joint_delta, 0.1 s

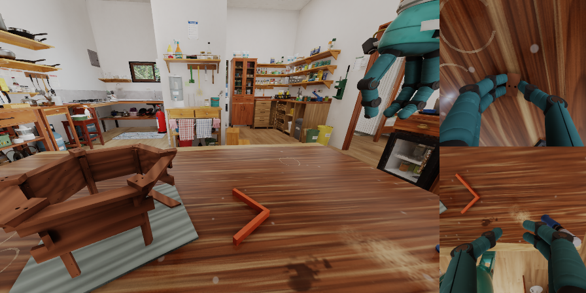R joints 73 77 -45 100 95 -104 132, 447 -339 292, 0 0 -100, -2 -100 0, 34, tips 0 -26 145, 12 25 147, -12 25 147. L joints 19 47 9 82 44 -101 -28, 393 528 17, 0 0 -100, -93 37 0, 16, tips 0 17 145, 12 -16 146, -12 -18 147. Torso joints 484. Base. Head -5 20. Camera 201 -9 321, 93 -9 -34, -9 -100 0

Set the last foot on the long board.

Rt500500500i500500500m500499500 L500501501502501498501485t500487495i500511496m500509497
